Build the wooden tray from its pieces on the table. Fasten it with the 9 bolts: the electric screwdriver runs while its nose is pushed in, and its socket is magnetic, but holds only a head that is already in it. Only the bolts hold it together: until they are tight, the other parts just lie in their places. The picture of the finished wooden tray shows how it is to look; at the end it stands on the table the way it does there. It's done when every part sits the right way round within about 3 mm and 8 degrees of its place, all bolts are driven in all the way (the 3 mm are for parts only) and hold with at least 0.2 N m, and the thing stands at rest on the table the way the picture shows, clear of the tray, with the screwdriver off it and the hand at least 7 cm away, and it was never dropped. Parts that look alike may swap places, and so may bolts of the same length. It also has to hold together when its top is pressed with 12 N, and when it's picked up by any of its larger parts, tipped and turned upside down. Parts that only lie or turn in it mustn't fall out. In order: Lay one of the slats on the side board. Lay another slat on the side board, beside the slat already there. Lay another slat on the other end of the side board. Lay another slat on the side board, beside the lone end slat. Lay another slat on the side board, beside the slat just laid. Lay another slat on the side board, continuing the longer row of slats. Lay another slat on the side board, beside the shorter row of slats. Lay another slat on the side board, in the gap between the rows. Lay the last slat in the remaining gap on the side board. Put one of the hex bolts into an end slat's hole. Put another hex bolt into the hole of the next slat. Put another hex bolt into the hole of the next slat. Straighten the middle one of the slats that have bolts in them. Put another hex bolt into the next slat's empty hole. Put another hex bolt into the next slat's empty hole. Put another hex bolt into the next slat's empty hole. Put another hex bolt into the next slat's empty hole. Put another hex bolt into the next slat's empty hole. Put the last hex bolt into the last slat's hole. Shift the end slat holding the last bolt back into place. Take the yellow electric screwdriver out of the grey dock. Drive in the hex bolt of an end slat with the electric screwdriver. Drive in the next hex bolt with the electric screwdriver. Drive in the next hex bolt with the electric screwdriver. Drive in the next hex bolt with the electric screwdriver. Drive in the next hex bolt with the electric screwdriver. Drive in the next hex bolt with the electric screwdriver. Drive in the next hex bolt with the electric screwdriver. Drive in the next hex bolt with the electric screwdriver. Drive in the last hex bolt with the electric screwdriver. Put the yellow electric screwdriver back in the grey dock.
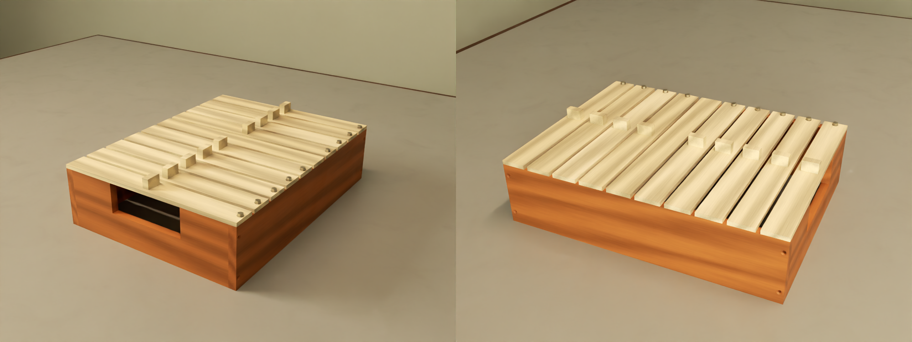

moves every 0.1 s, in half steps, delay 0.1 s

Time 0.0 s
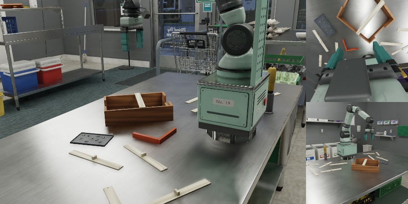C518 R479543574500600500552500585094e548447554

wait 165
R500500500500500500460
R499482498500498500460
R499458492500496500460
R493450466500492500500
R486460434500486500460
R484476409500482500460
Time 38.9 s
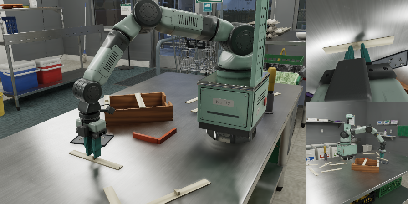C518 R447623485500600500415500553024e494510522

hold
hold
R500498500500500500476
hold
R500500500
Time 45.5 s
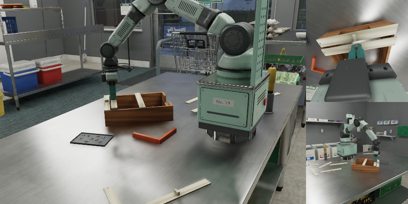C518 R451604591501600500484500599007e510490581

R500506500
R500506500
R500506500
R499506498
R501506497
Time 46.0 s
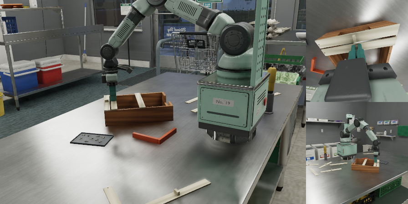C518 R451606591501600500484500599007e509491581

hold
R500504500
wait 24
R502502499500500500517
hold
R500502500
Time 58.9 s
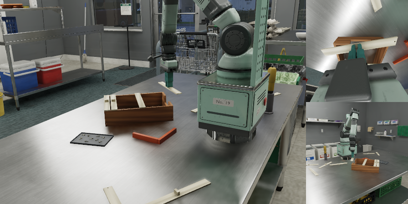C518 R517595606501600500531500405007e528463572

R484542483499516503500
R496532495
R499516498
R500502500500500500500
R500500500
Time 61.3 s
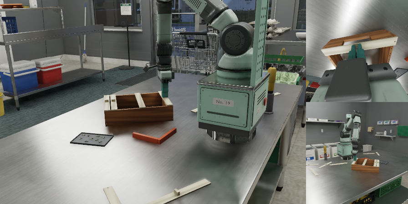C518 R513606601500600500516500401007e521471575

R500504500
hold
hold
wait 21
R499502498500500500517
hold
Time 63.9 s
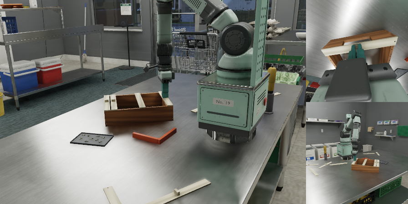C518 R513606602500600500516500401007e521471576

hold
R500502500
R503488501
R505462502
R528452510
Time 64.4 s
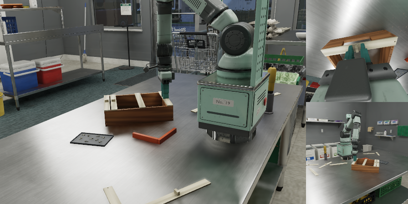C518 R513605601500600500516500401024e523469573

R565460521500502500500
R592476529500504500500
R599490530500504500500
R602498531500504500500
R603500533499506498500
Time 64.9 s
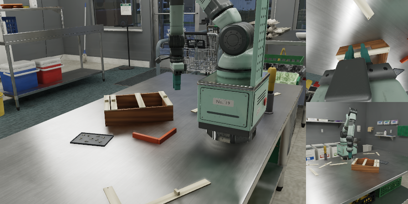C518 R533597607500600500514501401024e539461583

R607500534499506498500
R607502534500506500500
R609502533500506500500
R611500532
R611500532500504500500
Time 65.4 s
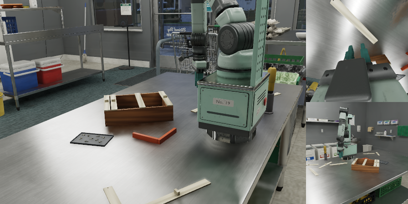C518 R561598616500600500509500400024e560460596

R613502533500506500500
R608506531499506498500
R605510530499506498500
R603520529500506500500
R594534528500504500500
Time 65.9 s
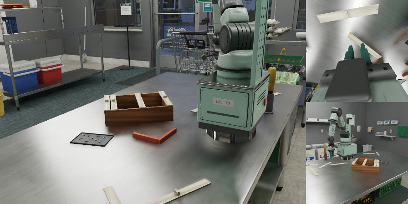C518 R587599623500600500505500400024e576462602

R579550523
R553566517502502499500
R532568510502504499500
R513558505
R503536501
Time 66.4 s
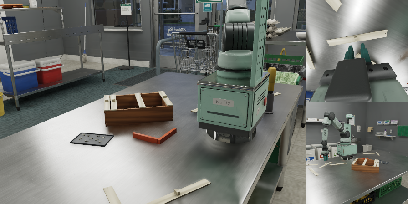C518 R605614628500600500501500400024e596477614

R500518500
hold
hold
hold
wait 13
R500504500
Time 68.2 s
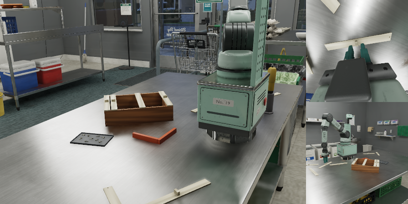C518 R605618629500600500501500400024e598479615

R503518501
R504532500500502500500
R504534500
R502526499
R500514500
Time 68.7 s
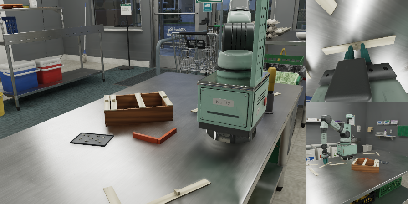C518 R606624629500600500500500400024e602485618

hold
hold
R500500500500500500476
hold
hold
hold
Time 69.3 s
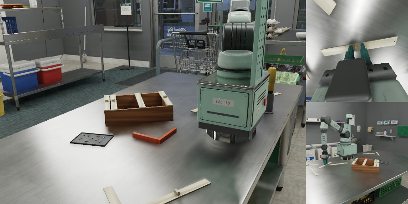C518 R606625629500600500500500400009e602485618

hold
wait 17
R500496500
R500476500
R497450499
R482428494500498500500
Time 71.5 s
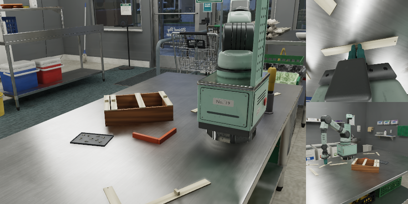C518 R606621628500600500500500400007e599481616

R460416488
R434422482498496501500
R416440476498496501500
R406454472499496498500
R402462472499496498500
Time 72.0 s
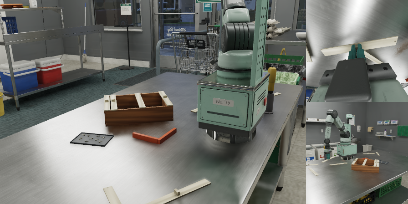C518 R591603624500600500503500400007e578464604

R399470470500494500500
R394476468
R393482466498494501500e427484455
R394486468498494501500
R394490468500494500500
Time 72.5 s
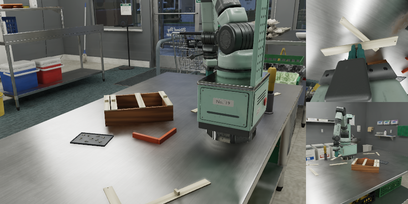C518 R564596616500600499508499400007e557459592

R391494467501494502500
R390496470
R389496472500496500500
R392498474500494500500
R393502471500494500500
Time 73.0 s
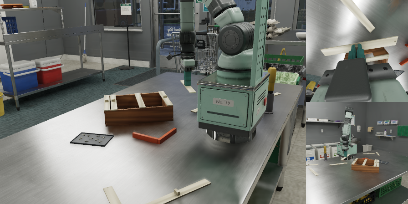C518 R538595609500600500512500401007e540459581

R395504470
R396504469500496500500
R410516472
R427530476501498502500
R454542484
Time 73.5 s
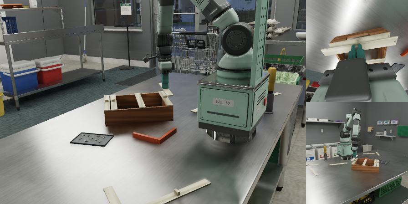C518 R511596602501600500516500401007e523465567

R482542494
R495528498498498501500
R500510500
R500500500500500500500
hold
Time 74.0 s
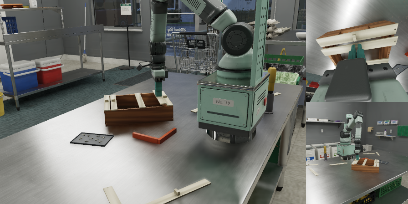C518 R505604600500600500517499401007e518471569

hold
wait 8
R500502500
R499504503
R499506503
R500508500
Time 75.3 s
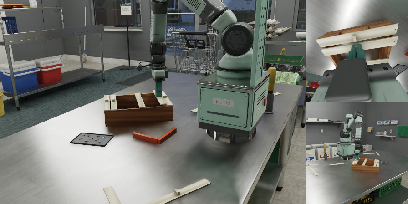C518 R505605600500600500516500401007e518472570

R500510500
R501508502
R501506502
R500504500
R500504500
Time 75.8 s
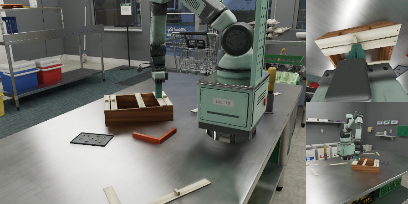C518 R505606600500600500517500401007e517473571

R502504499
R502504499
hold
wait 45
R502504499500498500517
hold
